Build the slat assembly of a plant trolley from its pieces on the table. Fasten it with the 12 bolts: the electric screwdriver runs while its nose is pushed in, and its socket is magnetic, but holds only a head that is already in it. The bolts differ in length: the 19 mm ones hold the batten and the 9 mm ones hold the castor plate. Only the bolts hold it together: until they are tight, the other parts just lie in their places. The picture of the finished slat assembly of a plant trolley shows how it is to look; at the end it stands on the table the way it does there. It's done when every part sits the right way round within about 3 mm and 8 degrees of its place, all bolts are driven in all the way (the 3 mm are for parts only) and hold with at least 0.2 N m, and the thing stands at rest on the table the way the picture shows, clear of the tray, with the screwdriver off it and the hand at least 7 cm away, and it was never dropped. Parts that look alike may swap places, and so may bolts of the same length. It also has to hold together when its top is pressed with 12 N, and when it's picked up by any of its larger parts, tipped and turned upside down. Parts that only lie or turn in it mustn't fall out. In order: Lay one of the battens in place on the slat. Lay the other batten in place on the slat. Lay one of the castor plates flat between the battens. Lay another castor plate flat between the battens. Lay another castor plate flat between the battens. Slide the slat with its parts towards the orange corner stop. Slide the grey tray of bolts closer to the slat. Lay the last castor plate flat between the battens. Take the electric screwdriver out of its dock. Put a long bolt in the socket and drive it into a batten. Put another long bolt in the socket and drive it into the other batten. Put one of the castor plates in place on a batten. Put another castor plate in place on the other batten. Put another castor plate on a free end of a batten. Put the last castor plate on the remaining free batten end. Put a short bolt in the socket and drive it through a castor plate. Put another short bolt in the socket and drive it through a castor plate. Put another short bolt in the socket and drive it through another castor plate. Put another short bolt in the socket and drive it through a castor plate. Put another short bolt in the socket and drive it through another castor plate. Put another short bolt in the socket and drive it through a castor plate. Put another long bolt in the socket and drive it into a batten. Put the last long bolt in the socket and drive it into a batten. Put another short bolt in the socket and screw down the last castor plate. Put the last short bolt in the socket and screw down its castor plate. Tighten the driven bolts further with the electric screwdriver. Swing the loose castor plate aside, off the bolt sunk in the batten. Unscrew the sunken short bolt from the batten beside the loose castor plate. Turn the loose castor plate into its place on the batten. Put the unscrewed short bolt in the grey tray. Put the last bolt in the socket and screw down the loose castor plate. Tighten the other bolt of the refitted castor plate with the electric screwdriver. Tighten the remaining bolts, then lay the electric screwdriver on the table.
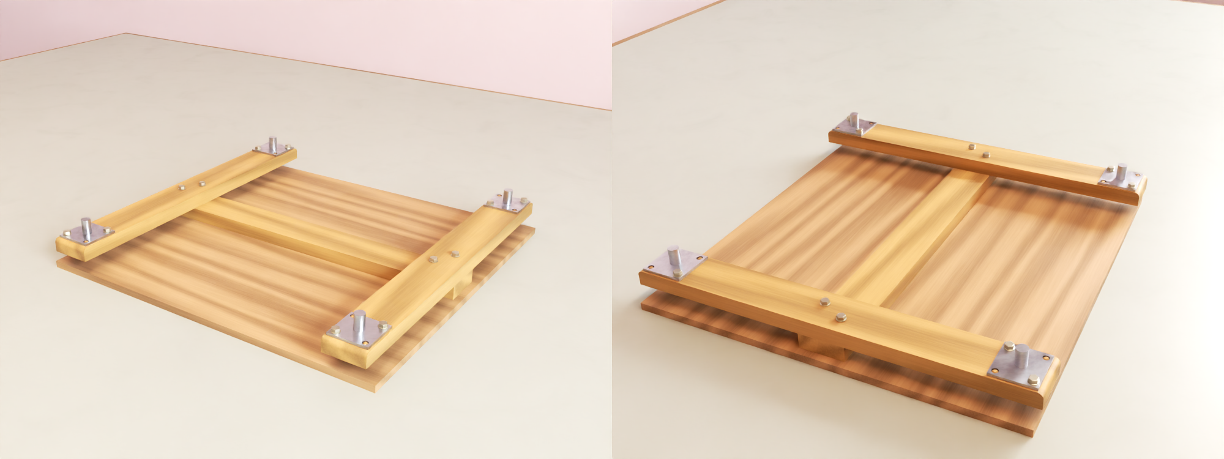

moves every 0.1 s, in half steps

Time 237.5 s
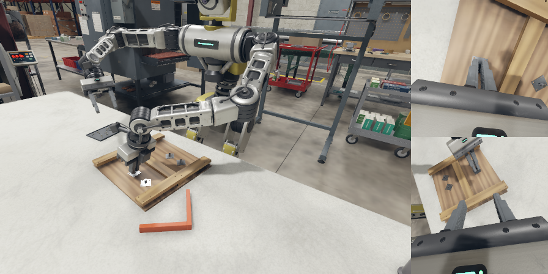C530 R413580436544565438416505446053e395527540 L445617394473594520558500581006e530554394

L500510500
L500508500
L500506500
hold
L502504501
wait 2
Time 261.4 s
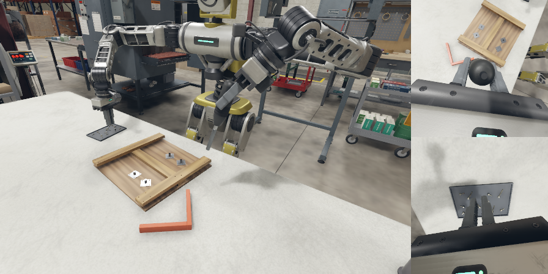C530 R399611469500600500465500406010e394525534 L512547372440578517536507593036e603524398

Re501506503 L422506550496538507500
L422504550494536506500e439500462
Re499506502 L422512553495536504500
L422506553496536507500e429504466
Re501508503 L424508551497536505500
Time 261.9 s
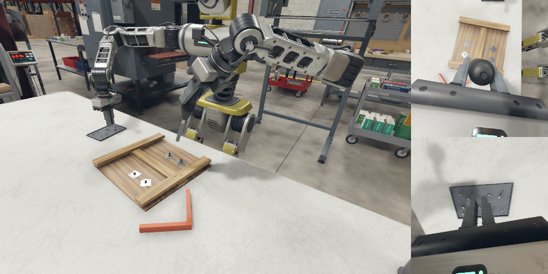C530 R399611469500600500465501406010e394526534 L489551388446576536567513573036e586527387

L421502548496536507500e416498472
L423510549497536505500
L423504549496536507500
L425506550494536506500
L426506548494536506500e403502494
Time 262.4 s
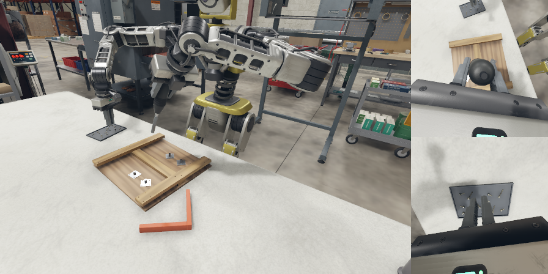C530 R399611469500600500465500406010e394526534 L468552401457575550587520545036e562528382

L424508547497536505500
L427508546497536505500
L432504542496532507500
L443504535497526505500e424494517
L461502525498518503500
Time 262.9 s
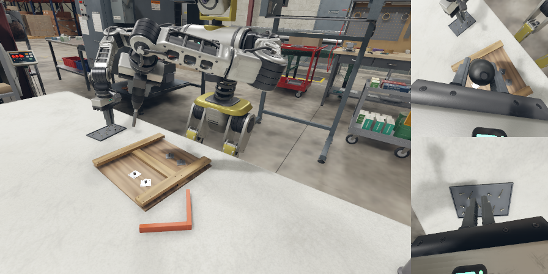C530 R399611469500600500465500406010e394527535 L450555413470576558596525516036e536528385

L477500514499510502500
L491498506499504502500
hold
L500498500
hold
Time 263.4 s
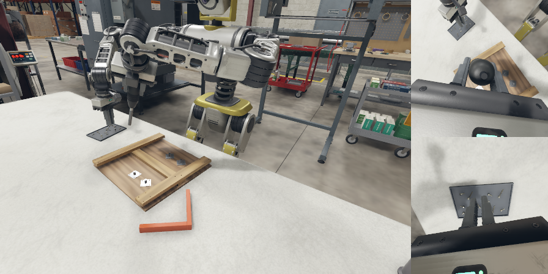C530 R399611469500600500465500406010e394527535 L447555415472576559596526511036e532528386

hold
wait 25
R496502500500504500500
R487506499500510500500
R474512496500522500500
R459520494500534500500
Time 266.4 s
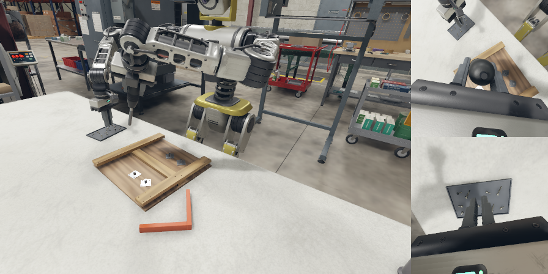C530 R396612468500600500457500410010e394527534 L447555415472576559596526511036e532528386

R452526494500542500500e497502482
R450528493502542501500
R459522494501534503500
R474516496499522502500
R487508499500512500500
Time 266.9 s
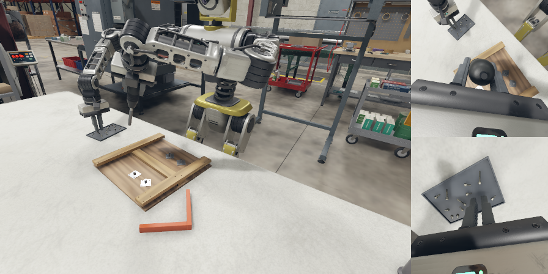C530 R385618467500600500431500428010e394529530 L447555415472576559596526512036e532528386

R496502500500504500500
hold
hold
R500500500
hold
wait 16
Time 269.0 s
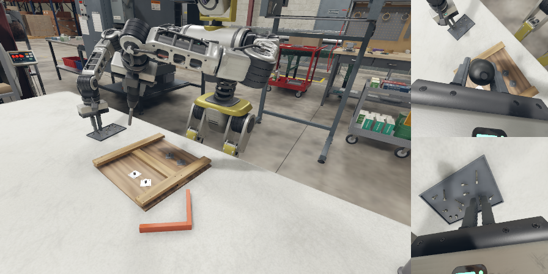C530 R385619467500600500430500429010e394529529 L447555415472576559596526511036e532528386

R500508500
R500514500
R500516500
R498512499
R500508500
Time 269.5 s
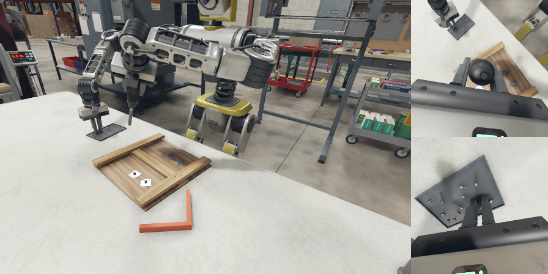C530 R384621467500600501430500429010e394530528 L447555415472576559596526511036e532528386

R500504500
hold
R499502502500502500491
hold
R499502502500500500500
hold
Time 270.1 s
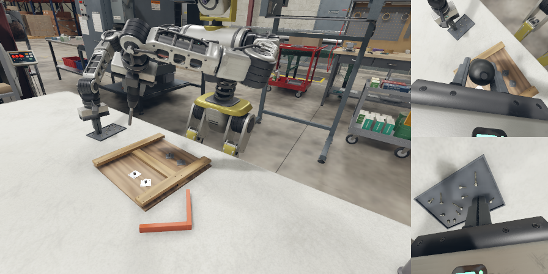C530 R384622467500600500429500429002e394530528 L447555415472576559596526511036e532528386

R502502501
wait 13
R500496500
R500488500
R500474496498504499500
R501464491499508497500
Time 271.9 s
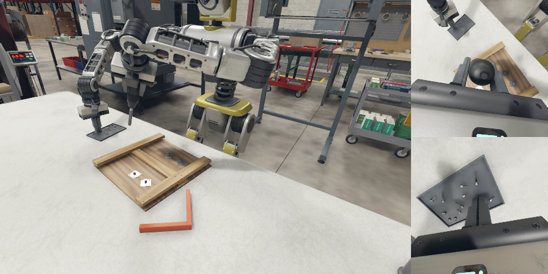C530 R385619467500600500429500430002e394530529 L447555415472576559596526511036e532528386

R504460479498518492500
R507462462498534485500
R510468442499550478500
R513476426500562474500
R514482420502568471500e502506436
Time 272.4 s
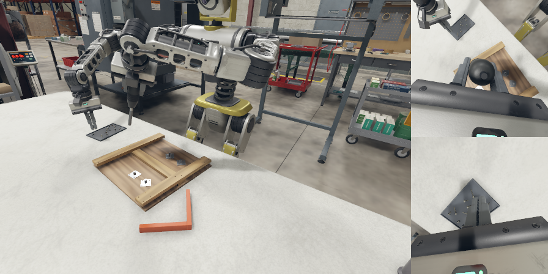C530 R386610455515599496409512459002e393529522 L447555415472576559596526511036e532528386

R514482417504570467500
R515482418508570468500
R518484417511568467500
R518480417515566465500
R518480422519564462500
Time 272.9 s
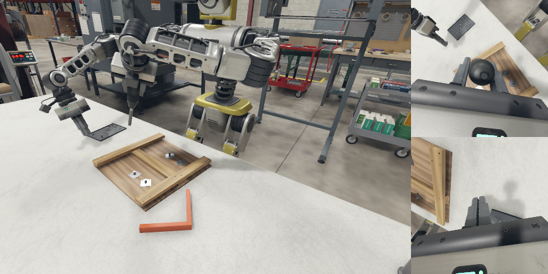C530 R390606435537592488409539516002e396533503 L447555415473576559596526511036e532528386

R525484433521562462500
R538488450526562462500e521514452
R552488469529560461500
R563488485532558459500
R570490496535554456500
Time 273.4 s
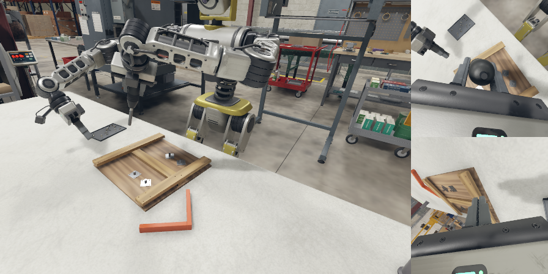C530 R400602421559578480451554569002e400538493 L447555415472576559596526511036e532528386

R574490501537552455500
R576490502540548454500
R575492504543546454500e498528529
R572492505545542455500e501536529
R572490505547538454500e503542530
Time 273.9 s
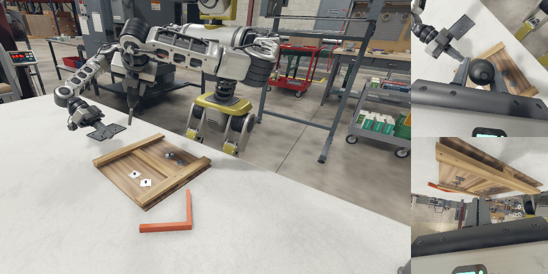C530 R420600421577558473509531594002e399544500 L447555415472576559596526511036e532528386

R565486505542532458500e505540529
R555480503536526464500
R541476502525518475500e505518519
R529476499516510486500
R517480496
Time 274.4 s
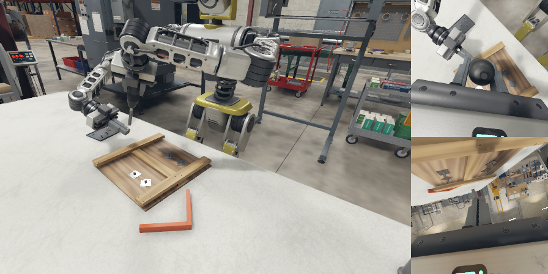C530 R435595422586541469537493593002e400550506 L447555415472576559596526511036e532527386

R508484495502500497500
R504492498
R500496500500500500500
R500498500
hold
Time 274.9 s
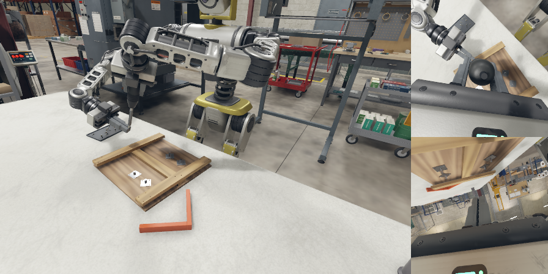C530 R436592421586540469537491593002e400550506 L447555415472576559596526511036e532528386

hold
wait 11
L500500500
L496504502
L493508503
L494508501
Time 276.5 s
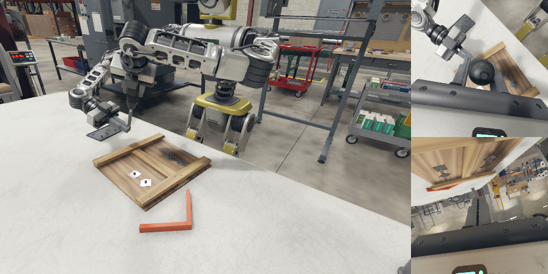C530 R436592421586540469537491593002e400550506 L446556415473576559596526511036e532528386

L497506501500496500500
L498502499504490498500
L498500499505478496500
L500500500510464492500
L500500500512454491500
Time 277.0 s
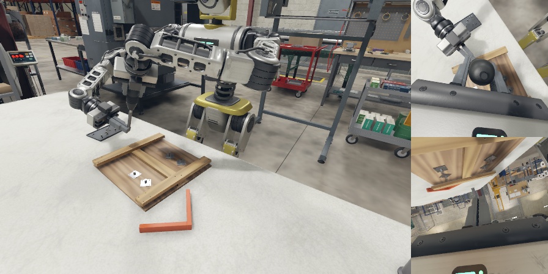C530 R436593421586540469537491593002e400550506 L445557415464574557593520532036e535529385

L497500501514450490500
L496498500515450488500
L495498497516450489500e530490493
L498498496515450491500
L498498496514452490500
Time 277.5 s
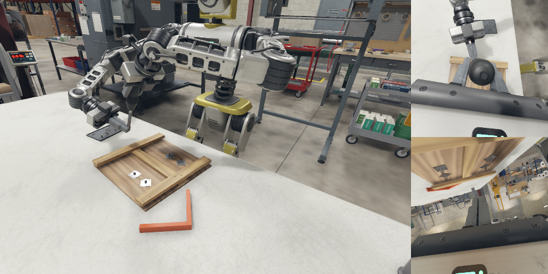C530 R436592421586540469537491593001e400549506 L445557415448571548572507569036e544528383

L498500496514452490500
L499498494516450489500
L499498494515448491500
L498498496514450490500e511470497
Re498508503 L498500496511460490500
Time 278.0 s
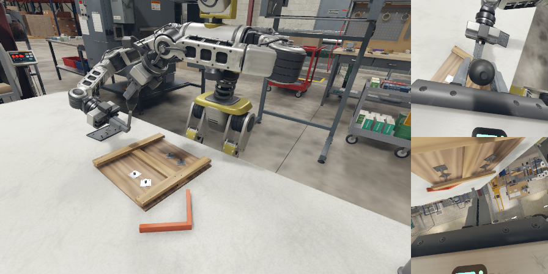C530 R436592421586540469537491593002e400549506 L444557414437572530531489594036e549524382

L498500499504486498500e500488500
L500502500499504502500
hold
L502502501499502502500
hold
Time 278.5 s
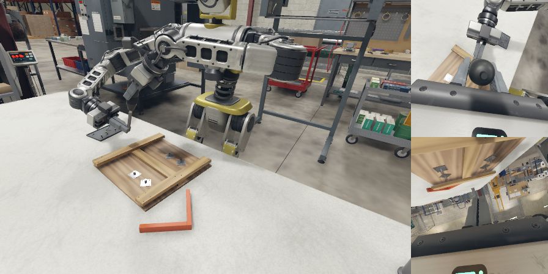C530 R436593421586540469537491593002e400550506 L444557414437572530531488594036e549523382

hold
hold
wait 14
R500498500500500500514
R500500500500500500511
hold
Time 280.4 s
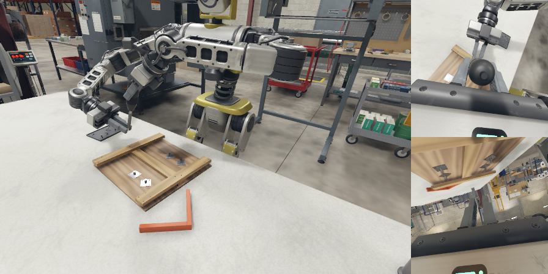C530 R436592421586540469537491593013e400549506 L444557414437572529531488594036e549523382

R496502502 L500496500500500500500
R491498506 L500494500
R482494510495498504500
R475494518488494509500
R469496523477486519500 L504498498498502499500
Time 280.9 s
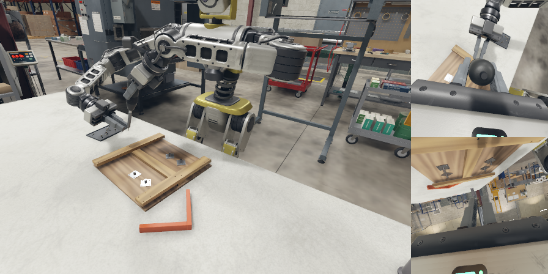C530 R432591424585542469534499594013e399549508 L444557414437572529531488594036e549523382

R468502529466478528500 L509500494498506499500
R470504533459472536500 L517502487497512498500
R472510537454466540500 L529506480493518496500
R472512537453462542500 L537510474490524496500
R474512538454458540503 L545516469489530495500
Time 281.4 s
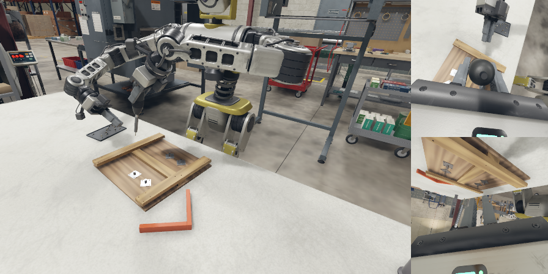C530 R424593433576559473499542591013e397546516 L451559409444576534545493589036e552524382

R475512536456456541500 L548516468488532493500
R475514536459454540496 L548514468488532493500
R475514536460452539500 L546512467487532494500
R475512536462448538500e492484528 L547512466487532494500
R475510536462446538500 L547512466488534493500e510494499
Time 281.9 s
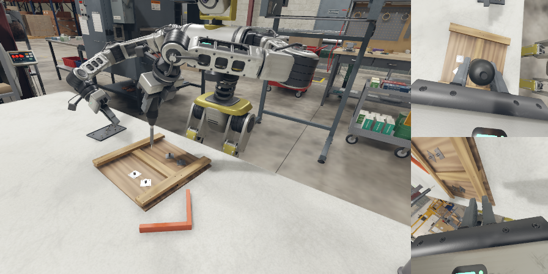C530 R417597443562576479445561557011e396543523 L463563400461583540569498572036e556526382

R472510537465446537500 L548512464488534493500
R472512537469444535500 L548510464488532493500
R474514538472440534500 L548512464488532493500
R474516538475438534500 L546516467490530494500
R472520537476438535500 L541518471490526494500
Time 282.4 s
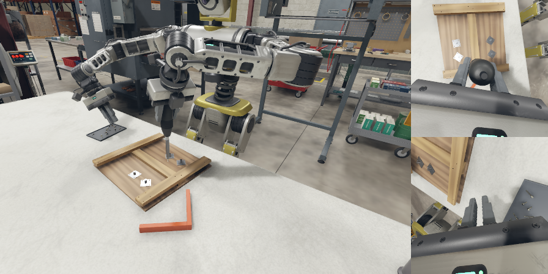C530 R410601453544588485411545501011e395540531 L476567391478589540587500549036e558525382

R472522537479438534500e502486523 L534524476490520496500
R474522538481436531500 L522526483494514499500
R473520540484434530500 L512528491498508499500
R473522540487432529500 L505530496
R471520539489432529500 L499522497
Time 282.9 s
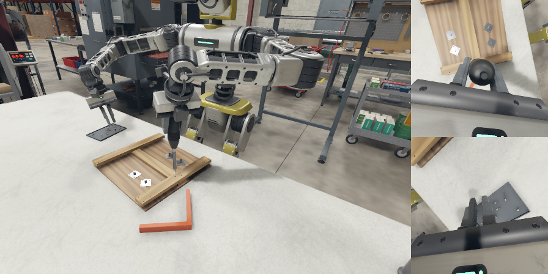C530 R404606462527596491417518448011e396538537 L480574387483591538591500541036e560527382

R472520537492432528500 L500514500498500499500
R472518537496432526500 L500506500
R472520537499430525500
R476522532502438523500
R480526525503448518500
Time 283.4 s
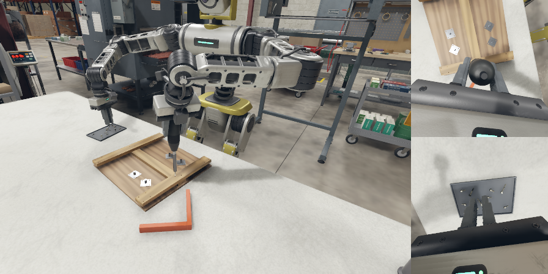C530 R396612472505600499465501406011e397537541 L480576387483591538591500541036e560528382

R487528518502464513500
R493530512500478507500
R496526507500490504500
R499518502
R500510500
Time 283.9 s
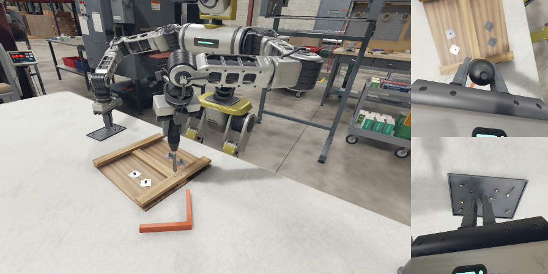C530 R395618474500600500479500402011e397538542 L480576387483591538591500541036e560528382

hold
hold
hold
hold
hold
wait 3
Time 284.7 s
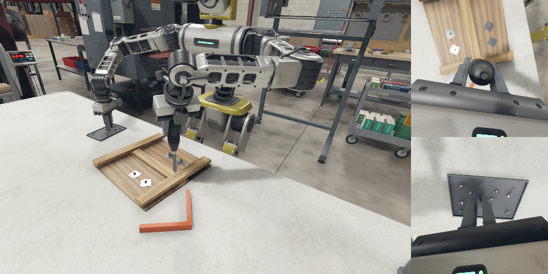C530 R395618474500600500479500402011e397538542 L480576387483591538591500541036e560528382

hold
hold
hold
hold
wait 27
R500502500 L500500500
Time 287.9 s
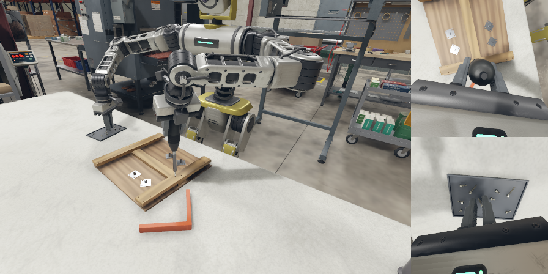C530 R395618474500600500479500402011e397538542 L480576387483591538591500541036e560528382

R499510502500502500500 L499502502502500501500
R499514502500504500500 L499504502
R500514500 L500504500
R503510499 L500504500
R503508499 L498502503
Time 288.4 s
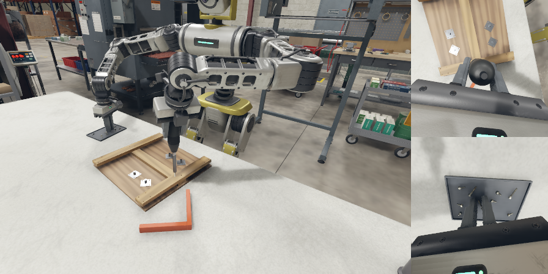C530 R395621474500600500477500403011e398539541 L480577387483591538591500541036e560529382

R500504500
R499502502 L499498497
R499502502500500500489 L501496494
L504496500
L502498504
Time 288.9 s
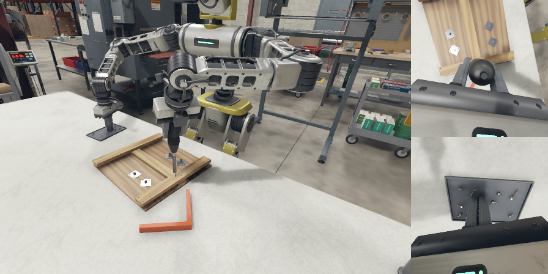C530 R395622474500600500477500403002e398540541 L480577387483591538591500541036e560529382

L496498502
L495498497
L502498497
L506498499
L502498501
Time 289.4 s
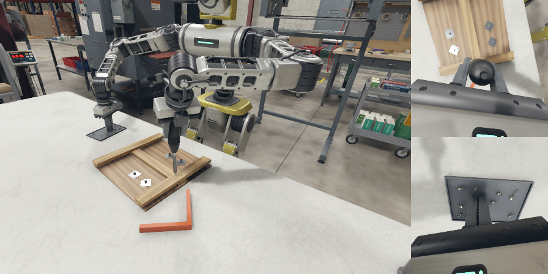C530 R395622474500600500477500403002e398540541 L480577387483591538591500541036e560529382

L499500502
hold
L499498502
hold
hold
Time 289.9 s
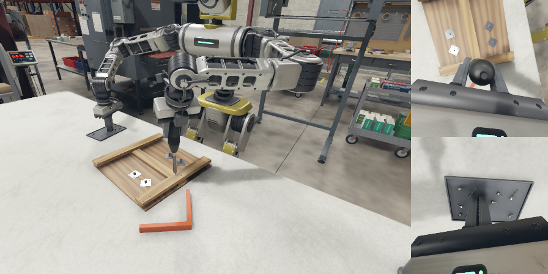C530 R395622474500600500477500403002e398540541 L480578388483591538591500541036e560529382

hold
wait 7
R500500500 L500500500
R500492500 L500502500
R500480500500502500500e497486501 L501506498
R500468500499506497500 L501506498
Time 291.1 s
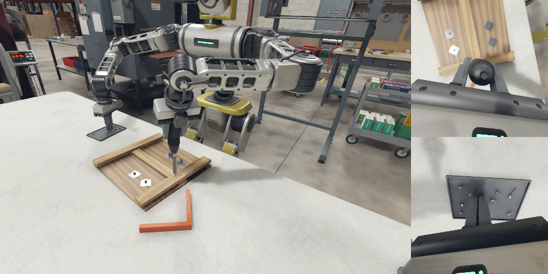C530 R395620474500600500477500403002e397538541 L480578388483591538591500541036e560529382

R501460498499516494500 L500506500
R501462494496530491500 L500506500
R501466491494546487500 L500506500
R500474488493560481500 L500506500
R500480486493570477500 L500506500
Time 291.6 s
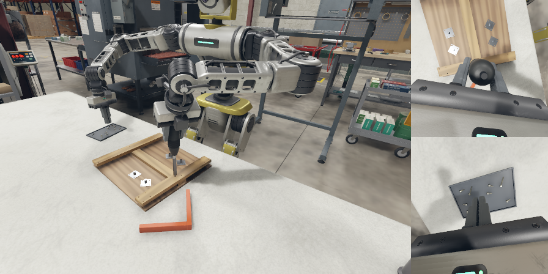C530 R395610472511599493441501419002e398535544 L480580387483591538591500541036e560530382

R501486484497574475500 L498508499
R501486484499572471500 L498512499
R501486484502570471500 L500514500
R501486484503570469500 L500514500
R501486484507570466500
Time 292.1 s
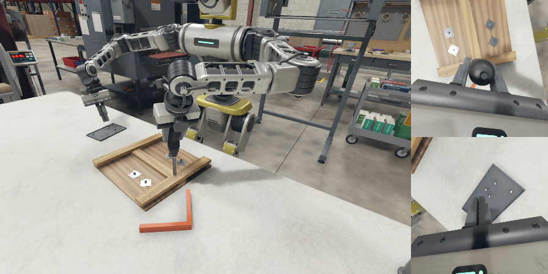C530 R395607468528594480406522473002e398535545 L480581387483591539591500541036e559530382

R498484485509568466500 L500512500
R501484484511566462500 L502512501
R501484484513566461500
R501484484515566460500e498496496
R501484484519562458500
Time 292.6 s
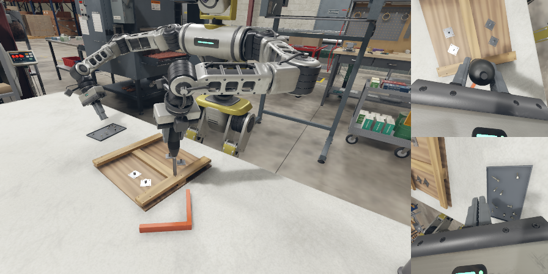C530 R395602464544584468422554533002e398535545 L480581387483591538591500541036e559531382

R498484485522560457500
R500486486523558455500 L500512500
R500486486524558454500
R501486484528556451500
R501486484530552451500 L499512502
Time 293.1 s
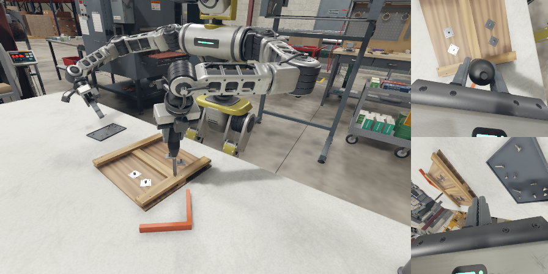C530 R395598460558570459478563575002e397537542 L480581387483591538591500541036e559531382

R499486483530550451500
R500486486532548449500
R500486486533544447500
R500486486536542445500 L502512501
R500486486536540445500e495504481
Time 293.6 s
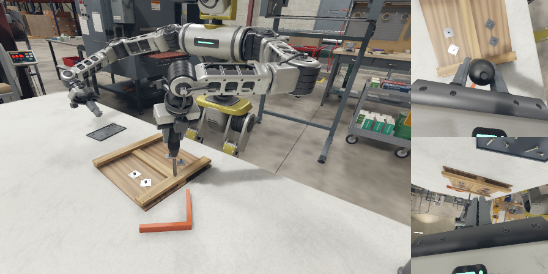C530 R395595457568554451533537587002e397540538 L480582388483591538591500541036e559531382

R498488487535534451500 Le501498498
R497488489528526459500 L500512500
R498492492521518470500
R499494494513510482500
R499500497505504491500 L500512500
